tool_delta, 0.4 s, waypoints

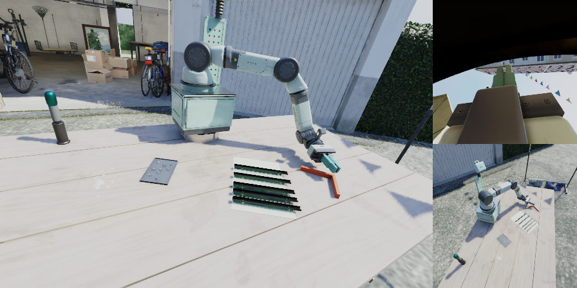R 511 392 630, 18 17 -97, 98 0 18, 5. Camera 451, 5 47 88, 99 -11 0

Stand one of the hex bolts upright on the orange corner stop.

R512503507500500500501
